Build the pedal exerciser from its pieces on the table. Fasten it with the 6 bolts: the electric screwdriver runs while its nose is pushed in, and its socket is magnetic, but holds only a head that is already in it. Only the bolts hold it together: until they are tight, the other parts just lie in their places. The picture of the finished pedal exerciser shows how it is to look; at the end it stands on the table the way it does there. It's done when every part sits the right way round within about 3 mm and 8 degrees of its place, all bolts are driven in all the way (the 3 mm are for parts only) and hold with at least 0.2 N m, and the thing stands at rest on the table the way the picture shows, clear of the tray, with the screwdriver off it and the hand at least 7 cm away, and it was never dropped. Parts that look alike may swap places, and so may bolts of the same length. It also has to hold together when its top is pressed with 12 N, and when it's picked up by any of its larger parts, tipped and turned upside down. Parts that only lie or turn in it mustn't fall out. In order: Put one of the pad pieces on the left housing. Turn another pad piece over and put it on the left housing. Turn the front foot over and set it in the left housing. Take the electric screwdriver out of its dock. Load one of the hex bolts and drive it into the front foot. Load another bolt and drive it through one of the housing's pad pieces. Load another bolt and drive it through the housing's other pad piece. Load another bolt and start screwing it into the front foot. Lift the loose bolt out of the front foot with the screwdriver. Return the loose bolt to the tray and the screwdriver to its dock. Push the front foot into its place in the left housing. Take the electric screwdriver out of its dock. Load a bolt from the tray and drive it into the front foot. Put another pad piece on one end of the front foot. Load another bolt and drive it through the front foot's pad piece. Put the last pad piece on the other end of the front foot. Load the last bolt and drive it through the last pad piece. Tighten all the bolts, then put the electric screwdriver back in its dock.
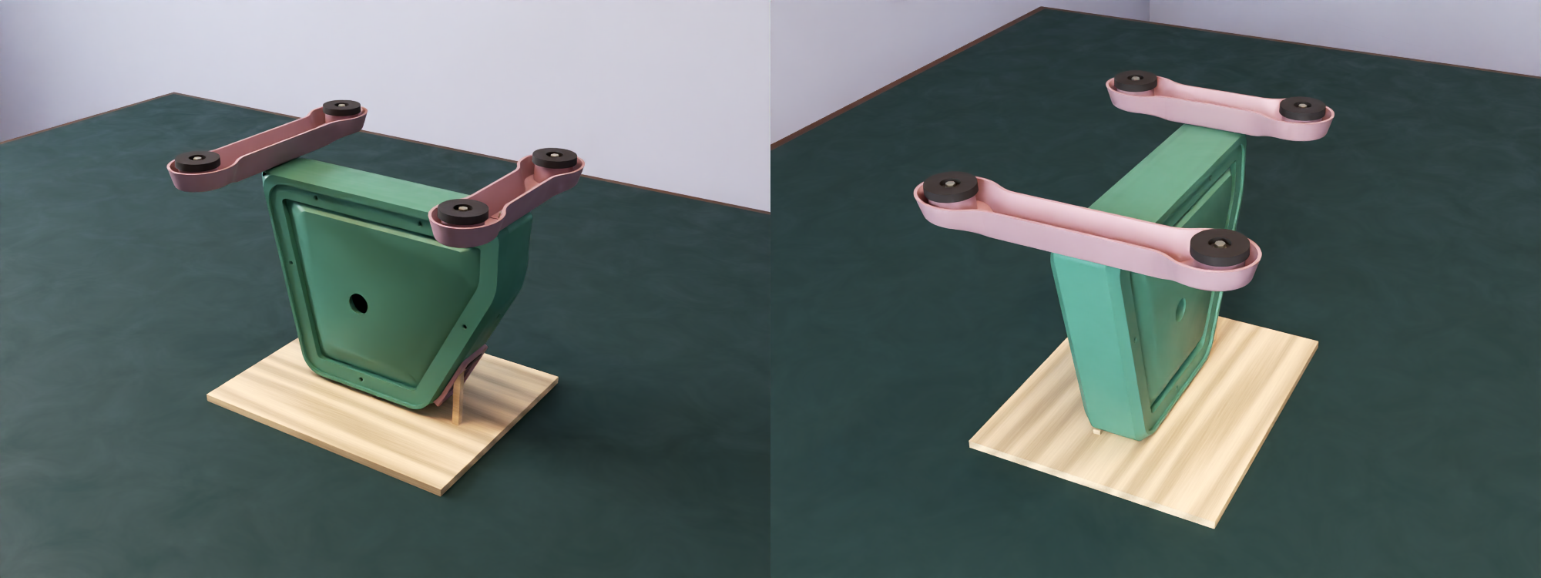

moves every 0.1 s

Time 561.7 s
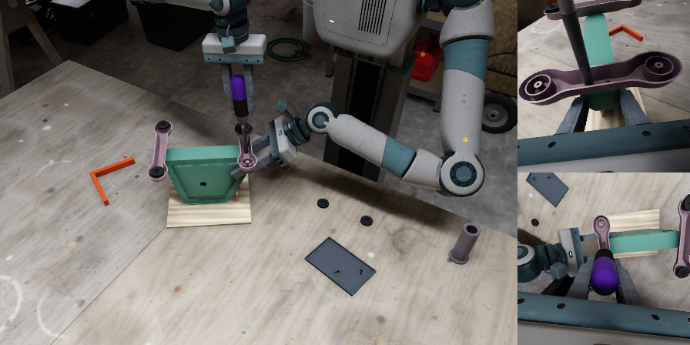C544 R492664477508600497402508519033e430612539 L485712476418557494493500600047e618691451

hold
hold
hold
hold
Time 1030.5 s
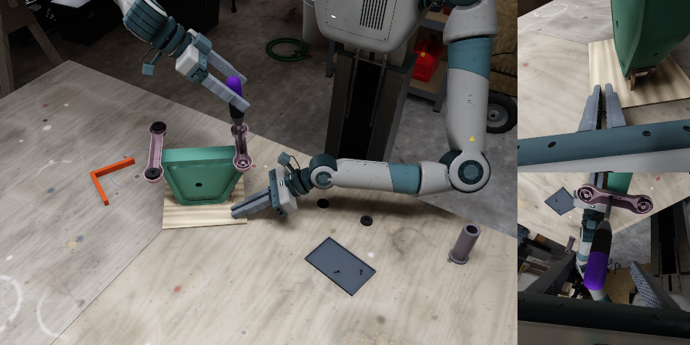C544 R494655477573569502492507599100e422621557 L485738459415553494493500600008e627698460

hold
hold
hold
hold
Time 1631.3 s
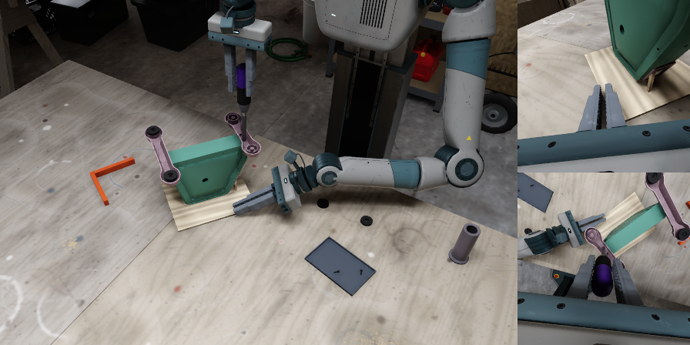C544 R492657483500600499408500538033e431596542 L486738463412546489488500599008e630707475

hold
hold
hold
hold
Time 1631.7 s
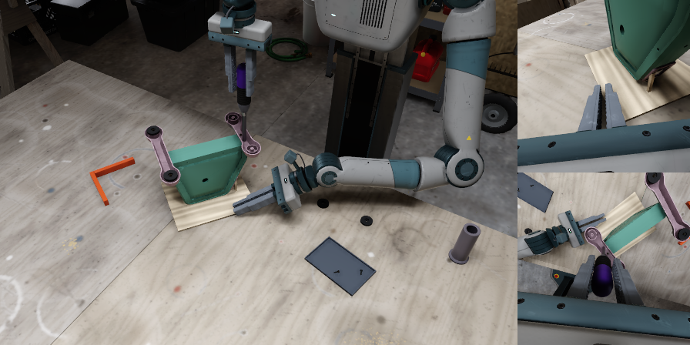C544 R492657483500600499408500538033e431596542 L486738463412546489488500599008e630707475

hold
hold
hold
hold
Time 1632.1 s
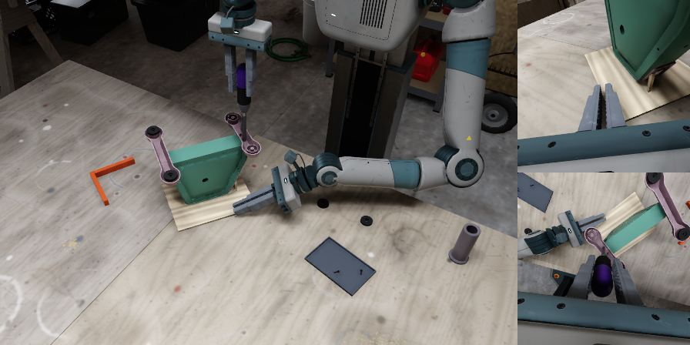C544 R492657483500600499408500538033e431596542 L486738463412546489488500599008e630707475

hold
hold
hold
hold
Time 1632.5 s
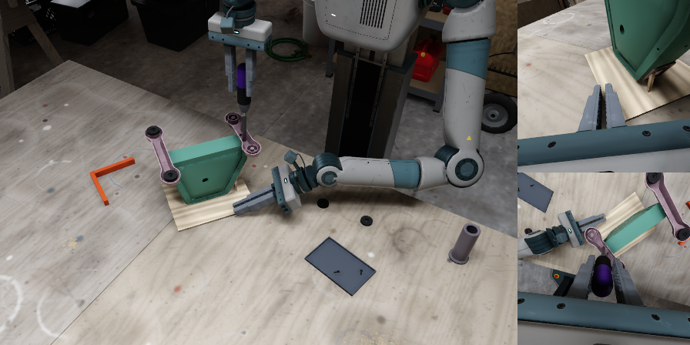C544 R492657483500600499408500538033e431596542 L486738462412546489488500599008e630707475

hold
hold
hold
hold
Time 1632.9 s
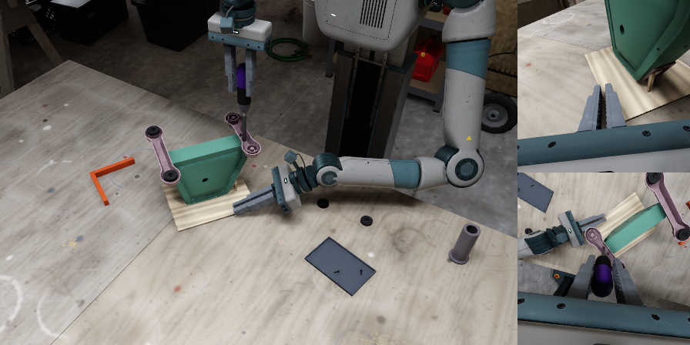C544 R492657483500600499408501538033e430596542 L486738463412546489488500599008e630707475

hold
hold
R500502499502500501540
R500502499502500501540
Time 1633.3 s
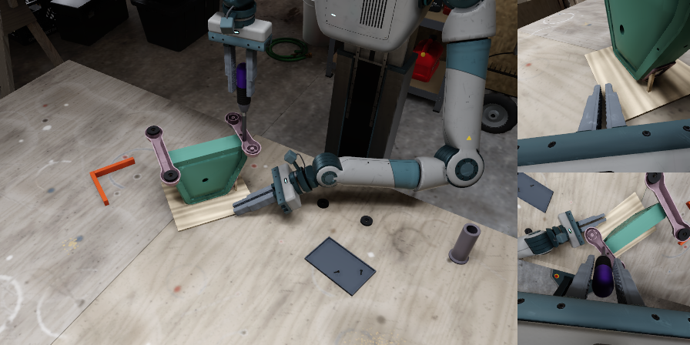C544 R492657483500600499408500538035e431596542 L486738463412546489488500599008e630707475

R500502499502500501540
R500501499501500500540
R499501500500500500535
hold
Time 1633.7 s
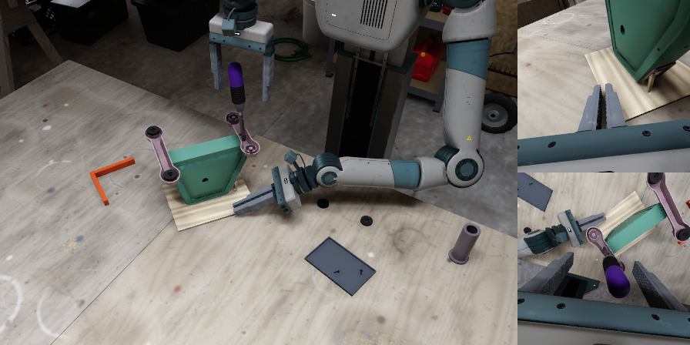C544 R492658483499600500408500538110e431596541 L486738463412546489488500599008e630707475

hold
hold
R499501501
R499502505
